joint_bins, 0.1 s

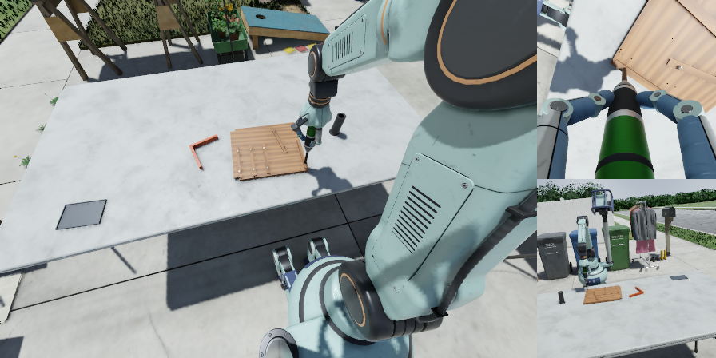R joints 5 9 109 -1 53 -4, 411 -47 166, -3 -3 -100, 100 -2 -3, 28, tips 0 -24 146, 17 10 147, -19 11 146. Torso joints 180. Base. Head -14 62. Camera 40 194 650, 46 -11 -88, -24 -97 0

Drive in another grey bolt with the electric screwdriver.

120 133 121 117 137 142 23 128 128 128 128 128 128 128 128 128 128 128 128 128 128 128
